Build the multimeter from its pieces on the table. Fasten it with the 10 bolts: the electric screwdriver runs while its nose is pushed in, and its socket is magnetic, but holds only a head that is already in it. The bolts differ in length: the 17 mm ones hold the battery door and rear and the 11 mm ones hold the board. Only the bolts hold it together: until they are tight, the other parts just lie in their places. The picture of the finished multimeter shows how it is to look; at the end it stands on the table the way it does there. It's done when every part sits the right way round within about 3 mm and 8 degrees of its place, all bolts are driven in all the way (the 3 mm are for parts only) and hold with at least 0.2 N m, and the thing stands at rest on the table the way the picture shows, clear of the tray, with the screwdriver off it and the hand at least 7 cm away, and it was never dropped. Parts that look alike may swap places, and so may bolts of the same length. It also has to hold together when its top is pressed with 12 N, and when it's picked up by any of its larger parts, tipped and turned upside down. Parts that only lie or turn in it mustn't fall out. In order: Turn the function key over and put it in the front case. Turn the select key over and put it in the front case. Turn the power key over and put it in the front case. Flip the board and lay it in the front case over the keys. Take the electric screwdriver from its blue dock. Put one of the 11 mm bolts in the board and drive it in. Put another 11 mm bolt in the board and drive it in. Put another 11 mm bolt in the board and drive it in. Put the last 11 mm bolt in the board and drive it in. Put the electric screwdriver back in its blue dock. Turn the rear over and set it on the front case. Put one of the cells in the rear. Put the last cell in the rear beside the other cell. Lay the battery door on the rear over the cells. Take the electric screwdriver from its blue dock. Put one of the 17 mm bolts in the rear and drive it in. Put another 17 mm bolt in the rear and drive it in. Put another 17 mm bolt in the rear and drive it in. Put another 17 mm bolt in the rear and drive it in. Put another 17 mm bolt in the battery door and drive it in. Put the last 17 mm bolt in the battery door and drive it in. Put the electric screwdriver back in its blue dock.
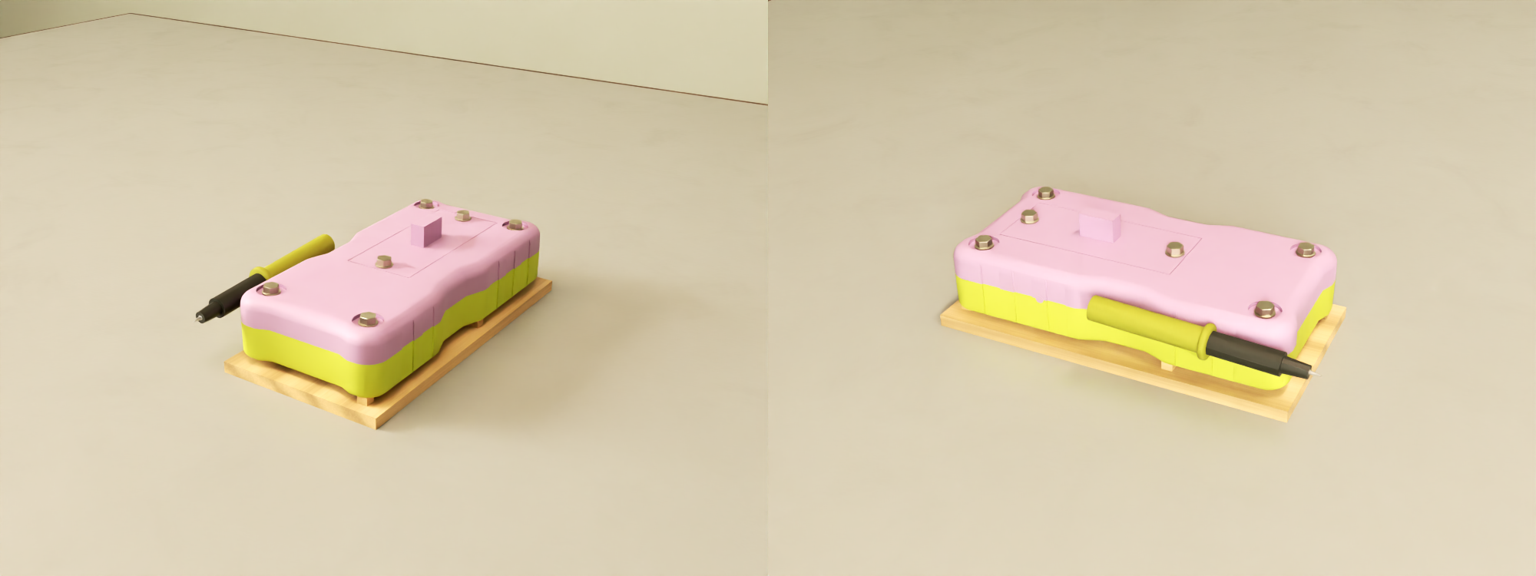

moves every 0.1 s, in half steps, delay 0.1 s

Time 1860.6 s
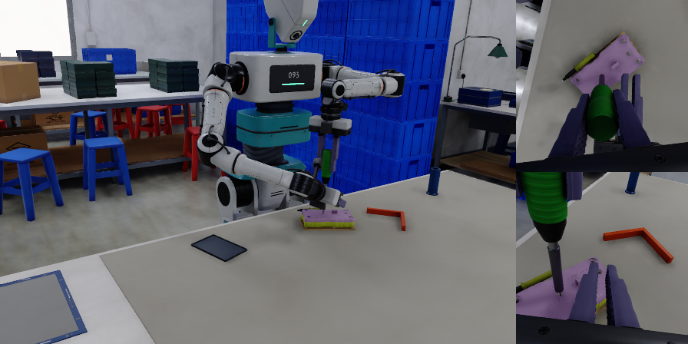C518 R573637603556548567577501436012e464589585 L557611607500600498588500453032e617543655

R508536510
R501530502
R500522500
R500514500
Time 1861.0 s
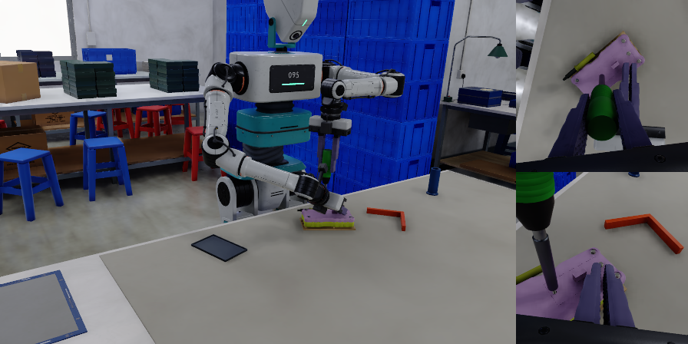C518 R575644605555553565576501435005e468590586 L557611607500600498588500453032e617543655

R500510500
R498508501
hold
hold
hold
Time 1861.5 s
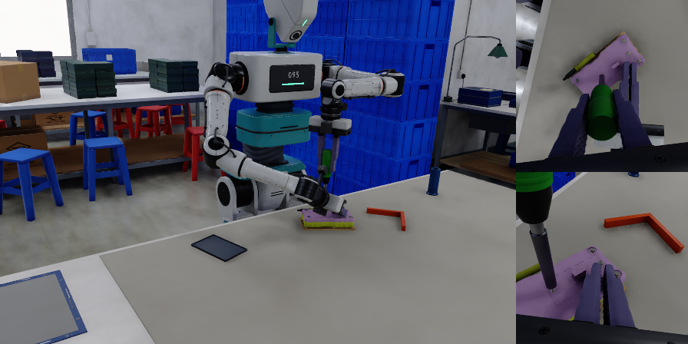C518 R575645605555552565576500435005e468591587 L557611607500600498588500453032e617543655

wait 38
L500504500
L500508500
L500508500
L500506500
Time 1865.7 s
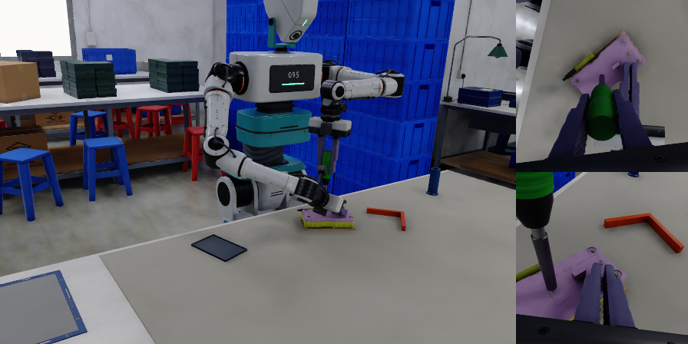C518 R575645605555552565576500435005e468591587 L557612607500600498588500453032e617544655

L500506500
L500506500
L500508500
L500510500
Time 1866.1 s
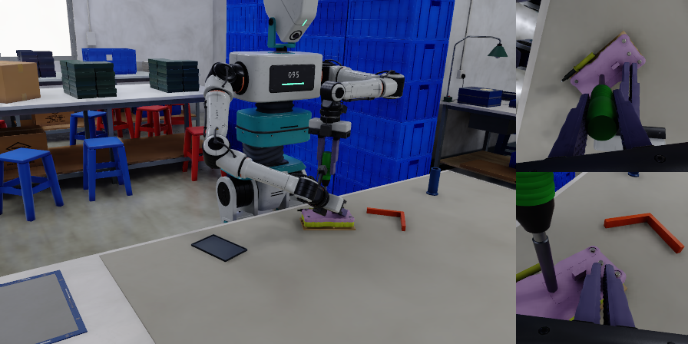C518 R575645605555552565576500435005e468591587 L557613607500600498588499453032e617544655

hold
L500508500
hold
hold
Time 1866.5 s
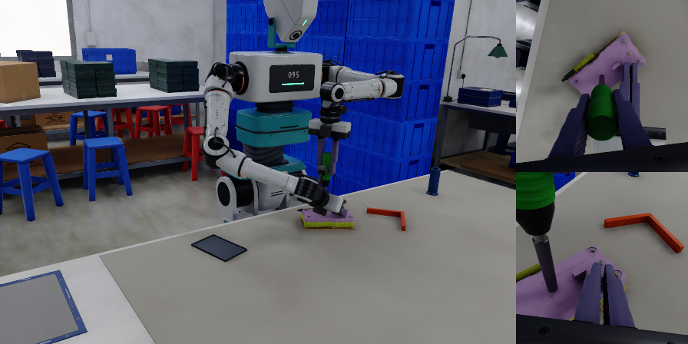C518 R575645605555552565576500435005e468591587 L557614607500600498588499453032e617545655

hold
hold
hold
L500510500
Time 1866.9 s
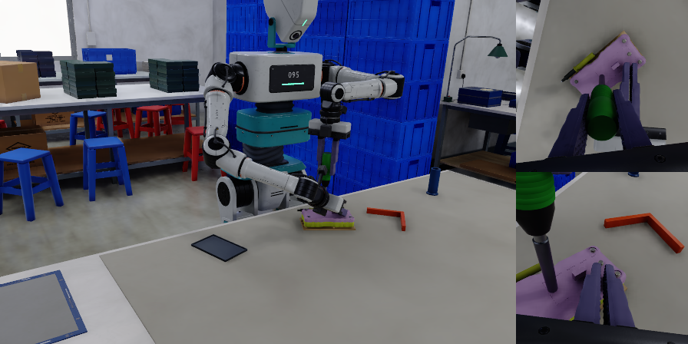C518 R575645605555552565576500435005e468591587 L557614607500600498588499453032e617545655

hold
hold
L500510500
hold
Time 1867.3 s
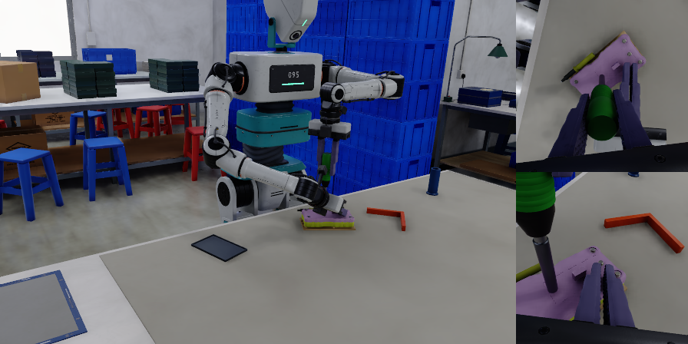C518 R575645605555552565576500435005e468591587 L557614607500600498588499453032e617545655

hold
hold
L500510500
hold
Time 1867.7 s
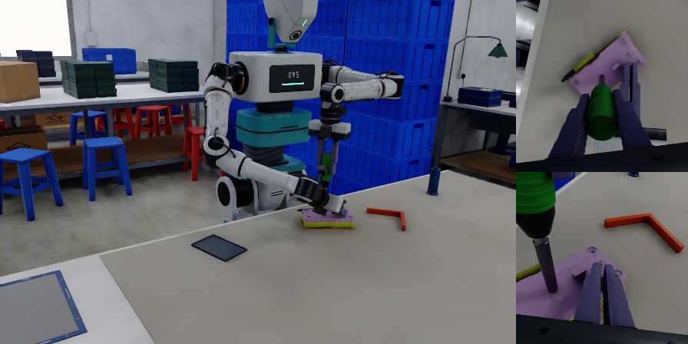C518 R575645605555552565576500435005e468591587 L557614607500600498588499453032e617545655

L500510500
L500510500
L500512500
hold
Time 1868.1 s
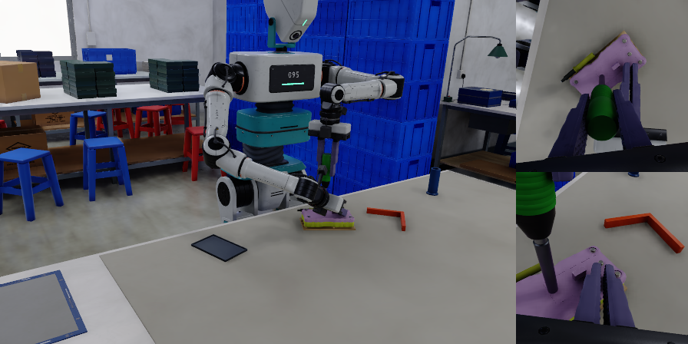C518 R575645605555552565576500435005e468591587 L557615607500600498588499453032e617545655

hold
hold
hold
hold
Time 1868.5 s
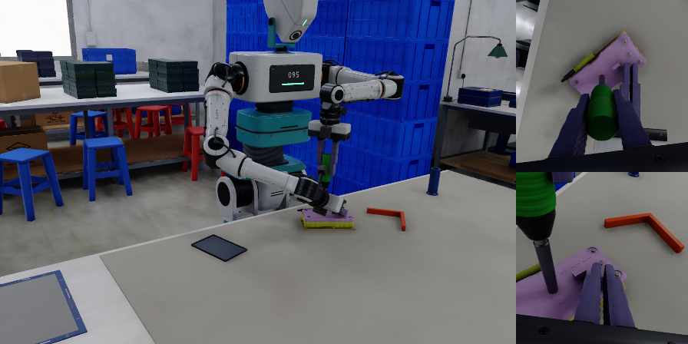C518 R575645605555552565576500435005e468591587 L557615607500600498588499453032e617545655

L500512500
hold
hold
hold
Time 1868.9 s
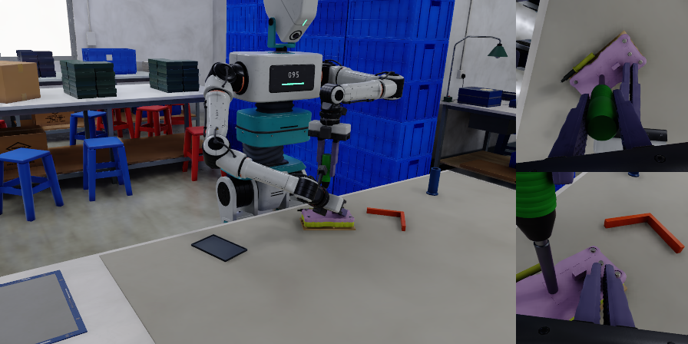C518 R575645605555552565576500435005e468591587 L557615607500600498588499453032e617545655

hold
hold
hold
L500512500
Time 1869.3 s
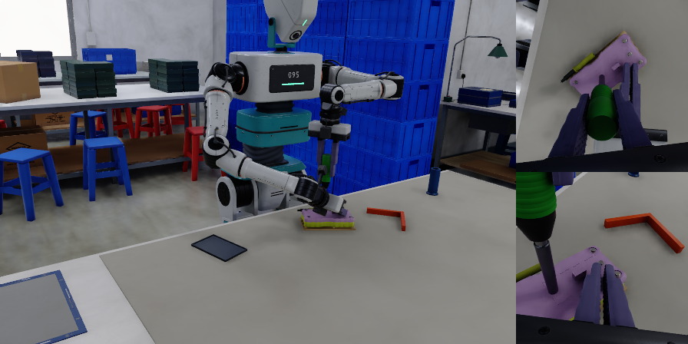C518 R575645605555552565576500435005e468591587 L557615607500600498588499453032e617546655

hold
hold
hold
hold
